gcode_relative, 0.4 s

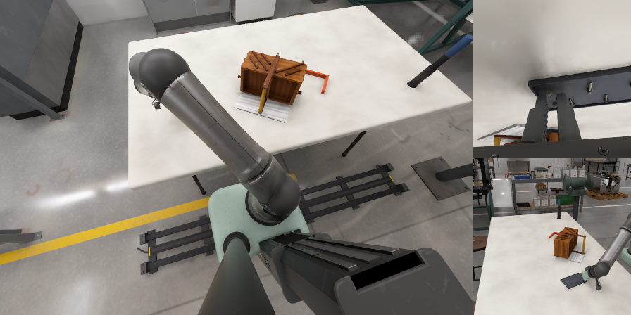R 583 179 24, 11 -66 -74, 99 15 0, 10. Base. Camera -11 134 625, 39 -11 -91, -28 -96 0

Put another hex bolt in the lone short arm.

G91 G1 X1.2 Y0.7 Z-1.9
